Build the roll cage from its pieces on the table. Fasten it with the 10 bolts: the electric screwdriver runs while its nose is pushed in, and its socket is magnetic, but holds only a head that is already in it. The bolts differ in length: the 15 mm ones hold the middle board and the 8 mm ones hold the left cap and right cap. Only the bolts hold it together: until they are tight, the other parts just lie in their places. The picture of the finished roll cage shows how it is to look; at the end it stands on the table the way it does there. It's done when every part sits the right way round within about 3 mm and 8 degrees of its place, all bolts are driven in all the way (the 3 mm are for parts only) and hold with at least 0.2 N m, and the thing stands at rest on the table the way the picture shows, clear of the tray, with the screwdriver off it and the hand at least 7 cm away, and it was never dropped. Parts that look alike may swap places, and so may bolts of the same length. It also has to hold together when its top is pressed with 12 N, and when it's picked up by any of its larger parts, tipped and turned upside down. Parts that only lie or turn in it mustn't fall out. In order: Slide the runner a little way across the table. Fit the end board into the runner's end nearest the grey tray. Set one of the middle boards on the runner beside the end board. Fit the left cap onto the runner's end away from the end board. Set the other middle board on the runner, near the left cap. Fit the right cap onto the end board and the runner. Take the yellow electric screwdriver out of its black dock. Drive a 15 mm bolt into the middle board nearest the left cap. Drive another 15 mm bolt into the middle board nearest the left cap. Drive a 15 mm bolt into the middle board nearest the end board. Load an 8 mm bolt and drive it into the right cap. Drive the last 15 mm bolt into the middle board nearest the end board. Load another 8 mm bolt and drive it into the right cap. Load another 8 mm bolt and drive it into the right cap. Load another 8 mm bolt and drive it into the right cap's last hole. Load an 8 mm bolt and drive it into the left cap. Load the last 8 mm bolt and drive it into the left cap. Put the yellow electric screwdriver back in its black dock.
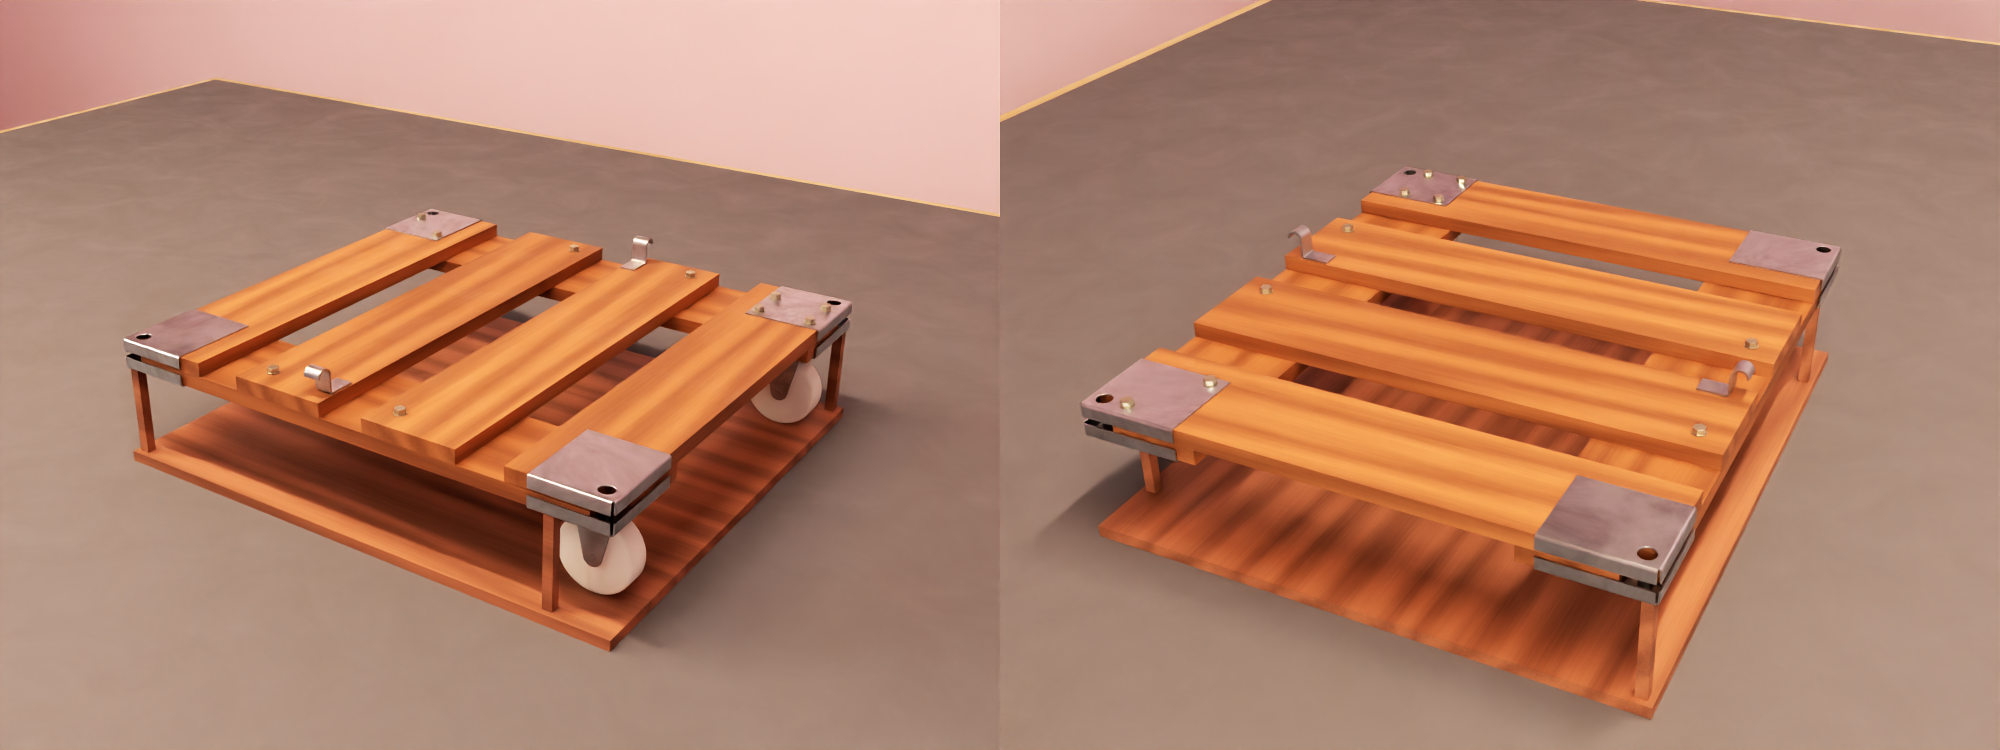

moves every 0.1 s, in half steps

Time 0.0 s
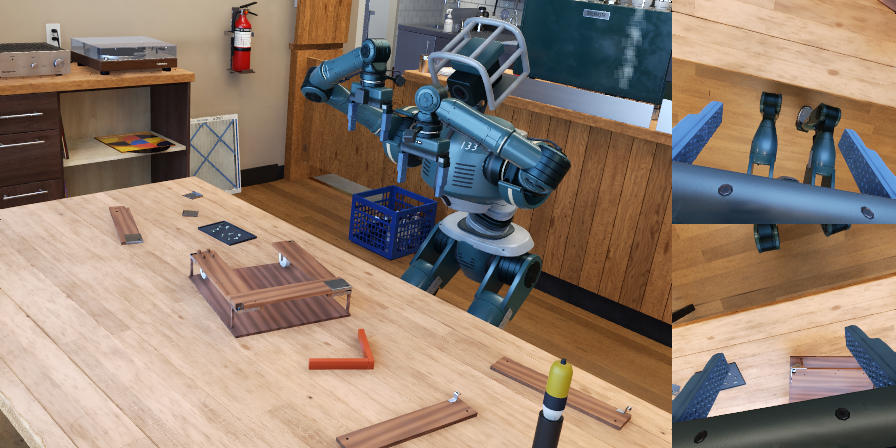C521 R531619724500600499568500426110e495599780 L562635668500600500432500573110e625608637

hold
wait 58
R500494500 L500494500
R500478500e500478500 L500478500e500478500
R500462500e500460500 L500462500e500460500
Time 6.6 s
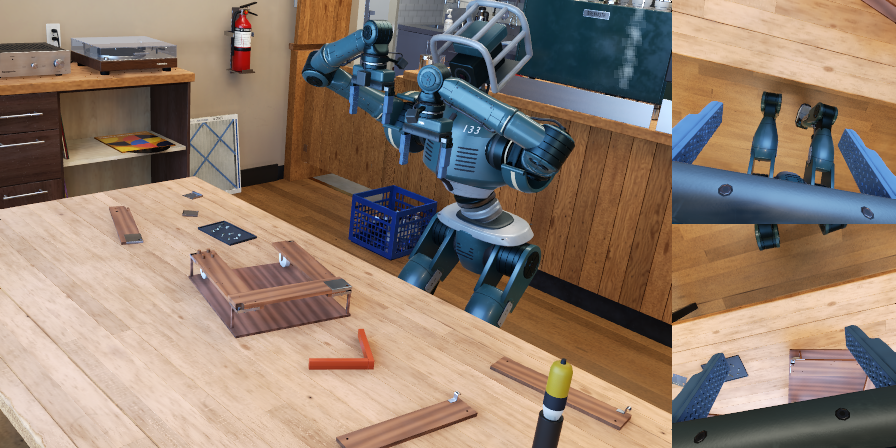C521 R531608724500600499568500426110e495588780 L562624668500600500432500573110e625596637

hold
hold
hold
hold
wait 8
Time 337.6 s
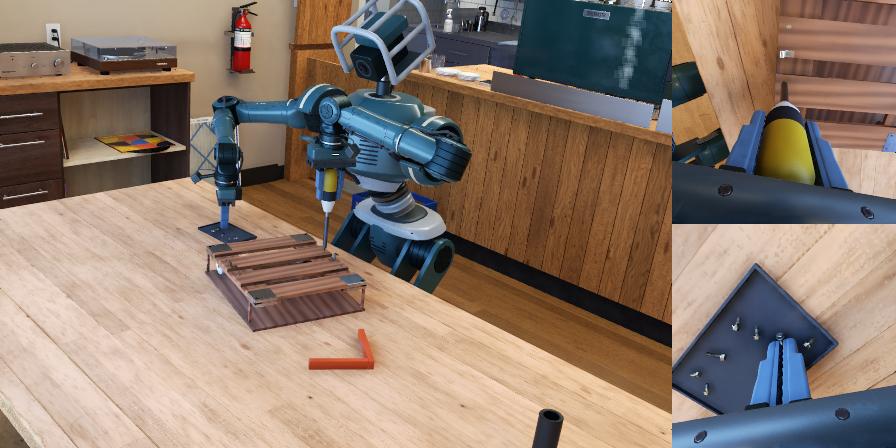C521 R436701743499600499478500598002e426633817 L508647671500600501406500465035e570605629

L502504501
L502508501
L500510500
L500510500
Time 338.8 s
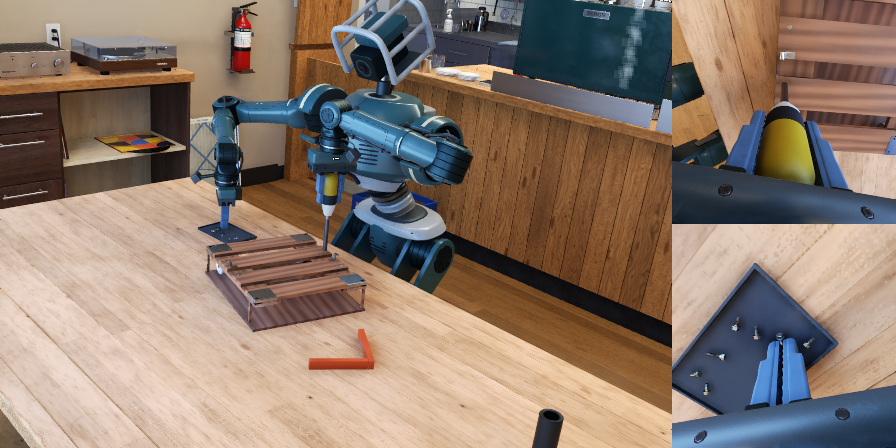C521 R436701743499600499478500598002e426633817 L508649671499600501406500465035e570607629

hold
hold
L499506502
L498508501
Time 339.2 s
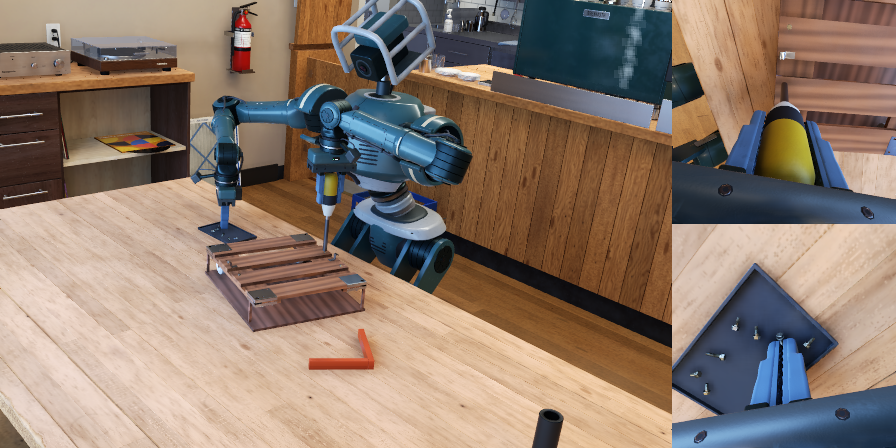C521 R436701743499600499478500598002e426633817 L508650671500600501406500465035e570607629

hold
L500508500
hold
hold
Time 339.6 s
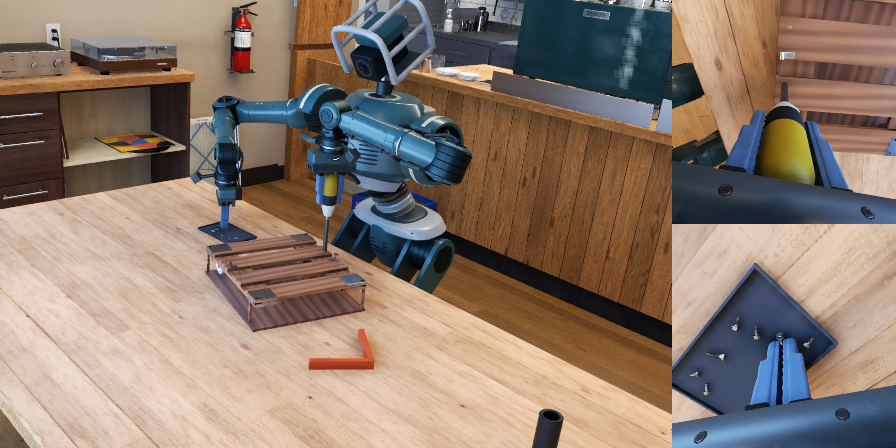C521 R436701743499600499478500598002e426633817 L508650671500600501406500465035e570607629

hold
hold
Le477576492
hold
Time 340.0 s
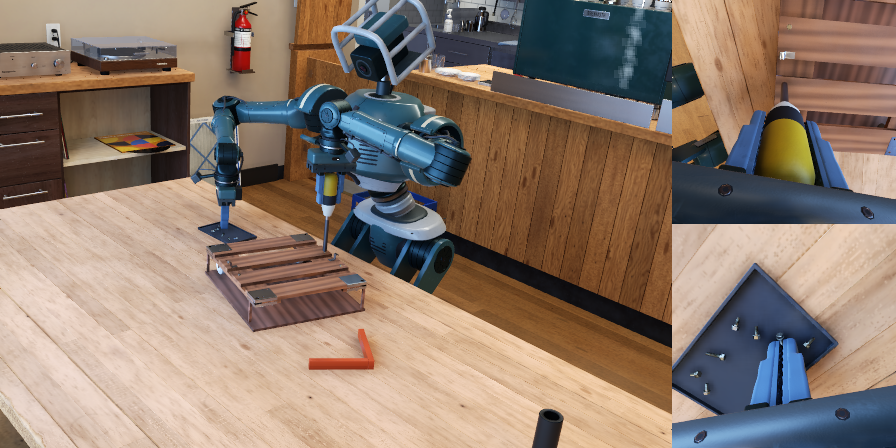C521 R436701743499600499478501598002e426633817 L508650671500600500406500465035e568611628

hold
L500506500
hold
hold
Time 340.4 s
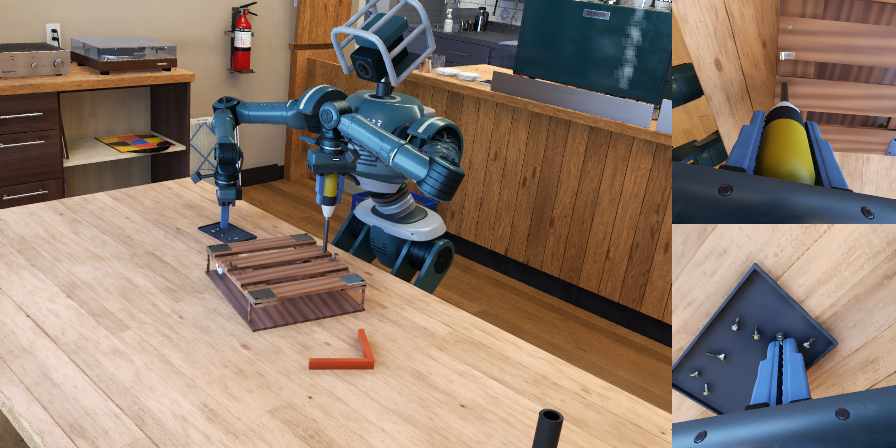C521 R436701743499600499478500598002e426633817 L508650671500600501406500465035e567616628

R500500500
R500492500
R499482498 L500508500
R501468496499496496500
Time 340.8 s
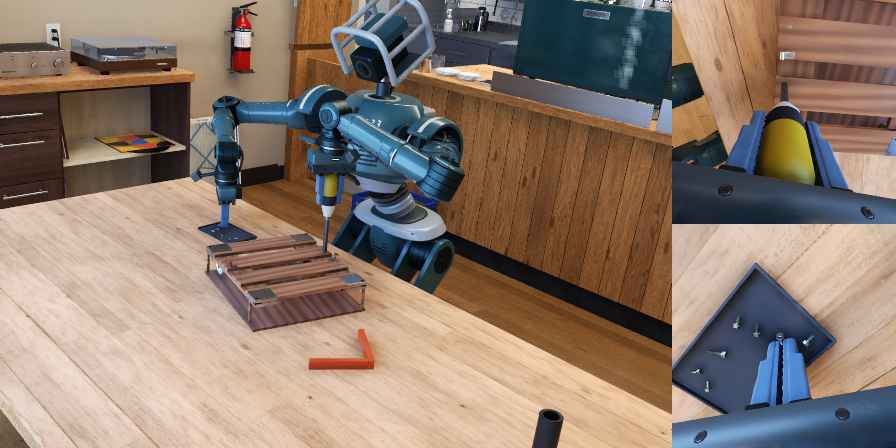C521 R436699743499600499478500598002e426633817 L508650671500600501406500465035e567616628

R504458493494490495500
R509458481487476491500
R515466466480460487500e502484506 L501508502
R520478455470444484500
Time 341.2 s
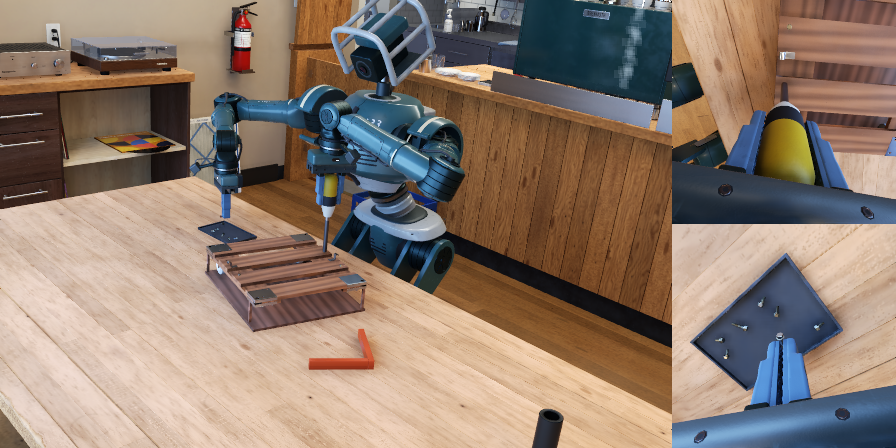C521 R438691739506599492462510592002e426630818 L508650671500600501406500465035e567616628

R524484447461434482500
R524490445454430484500 L500510500
R523490443451432487500
R523490443446434493500
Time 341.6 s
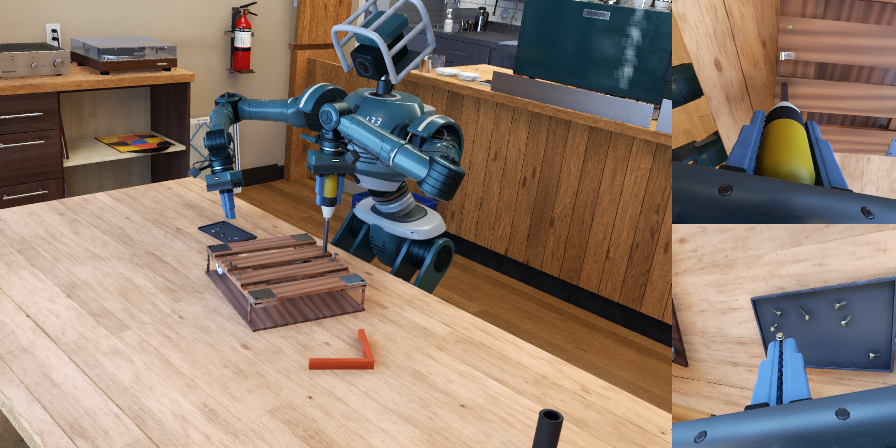C521 R443688728527592470427540556002e427631819 L508651671500600501406500465035e567615628

R523490443443436496500
R524488445437438499500
R522486448435444504500
R524484445431448507500
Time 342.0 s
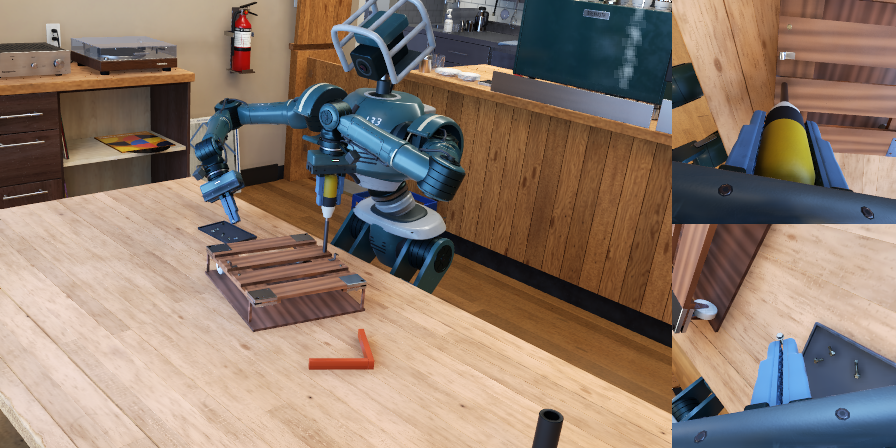C521 R448685716545573450415552499002e427636819 L508651671500600501406500465035e567615628

R524482445428450510500
R521482444425456515500
R520484446426462517500 L500508500
R520486453430468516500
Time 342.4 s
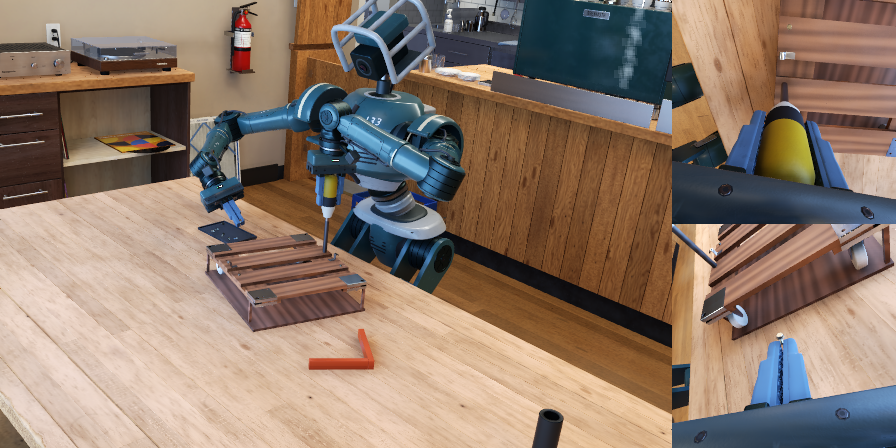C521 R453682705559548435419529448002e429646815 L508651671500600501406500465035e567616628

R517488460437476514500e510550476
R510492470453484511500 L501508502
R505494480471490508500
R504496491485496504500
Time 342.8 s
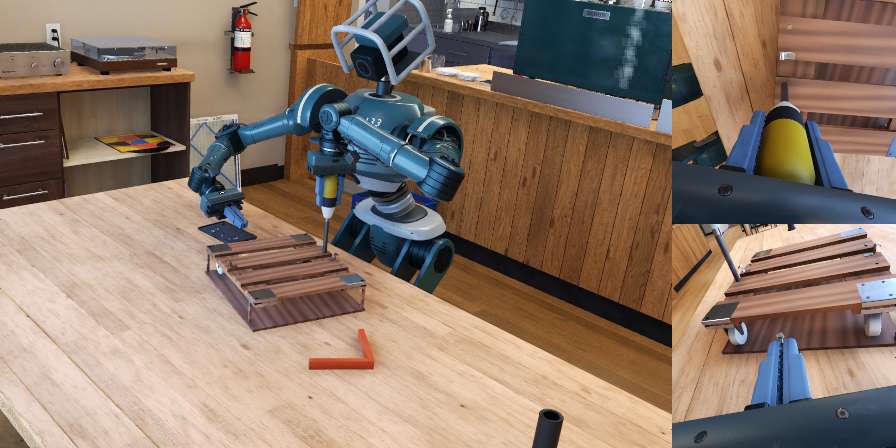C521 R455680699565530430426503433002e430654810 L508651671500600501406500465035e567616628

R501500498
L500508500
hold
hold
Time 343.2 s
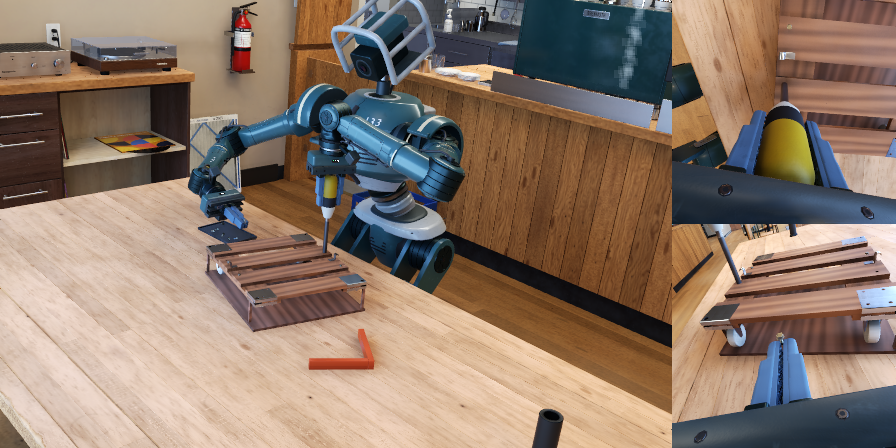C521 R455680698565528429426499432002e431655810 L508651671500600501407500464035e567616628

L501508502
hold
hold
hold
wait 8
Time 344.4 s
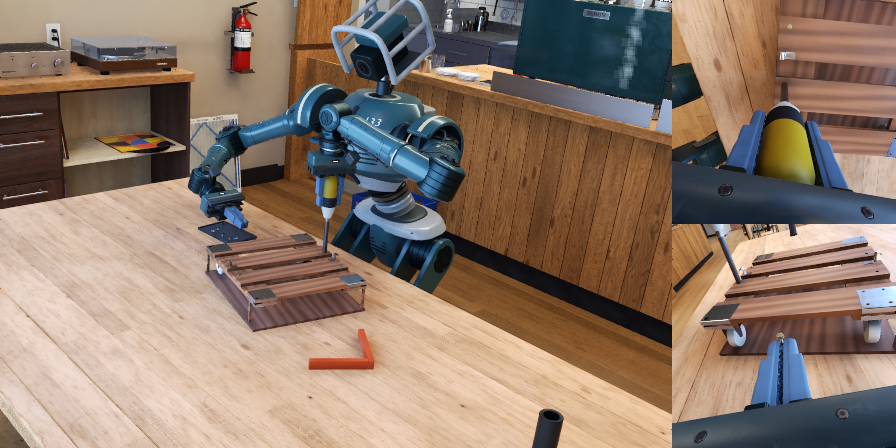C521 R455680698565528429426499432002e431655810 L508651671500600501406500465035e567616628

hold
L500508500
hold
hold
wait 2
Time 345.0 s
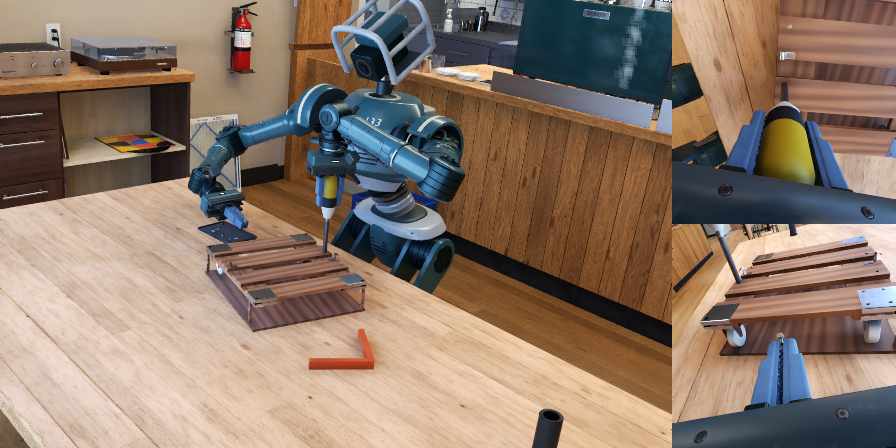C521 R455680698565528429426499432002e431655810 L508651671500600501406500465035e567616628

hold
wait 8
L500506500
L500504500e504494501
L501492502e507478502
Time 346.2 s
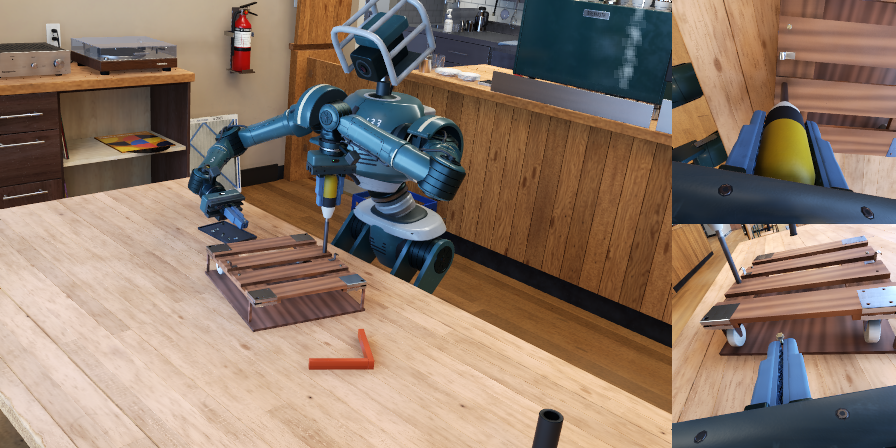C521 R455680698565528429426500432002e431655810 L508651671500600501406500465035e567615628

R500500500 L501478502
L497464505e499464504
L493450506e494452508
L477454513
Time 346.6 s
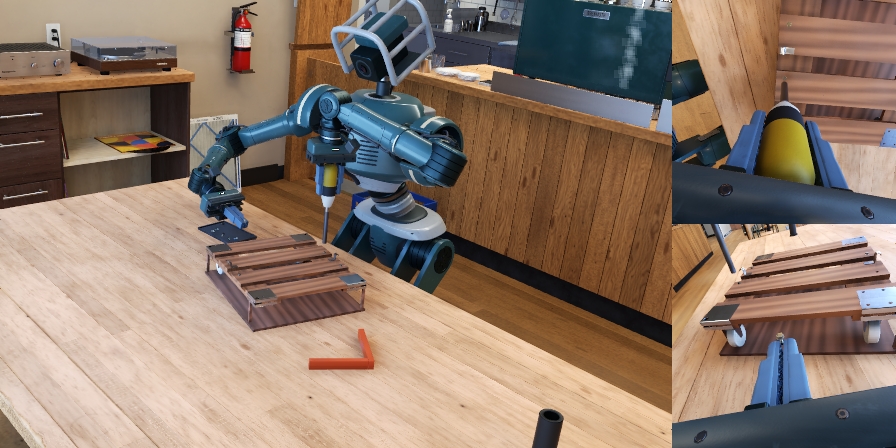C521 R455680698565528429426499432002e431655811 L507643672500600501406500465035e567608629

L458462520
L440474530e433472519
L427486536
L416496541
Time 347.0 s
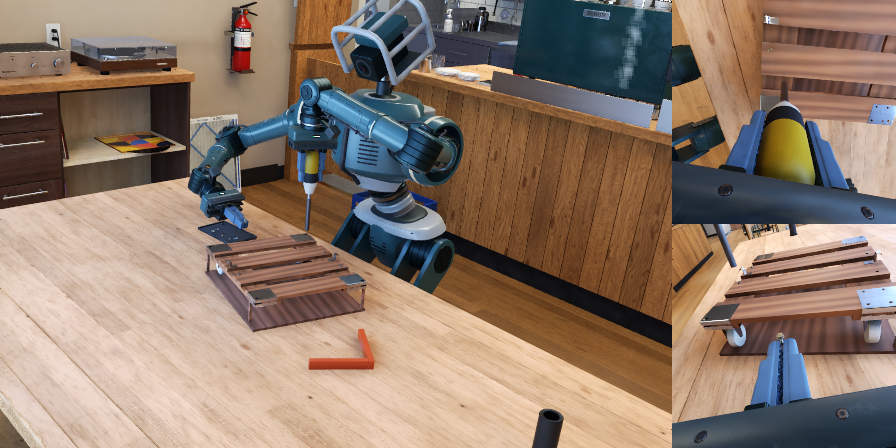C521 R455680698565528429426500432002e431655811 L494639678500600501406501465035e554602633

L411498544
L409498545
L411496544
L411494546
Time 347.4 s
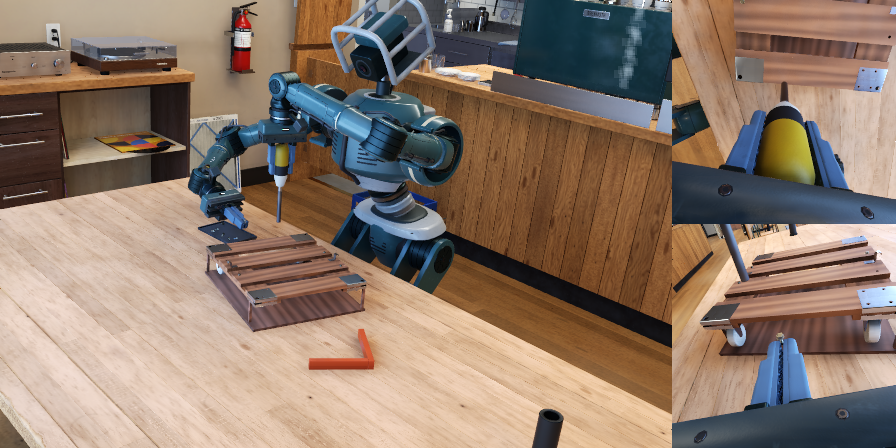C521 R455680698565528429426500432002e431655811 L475638688501600501406501465035e536600642

L410494549
L417498545
L429502535
L449506525
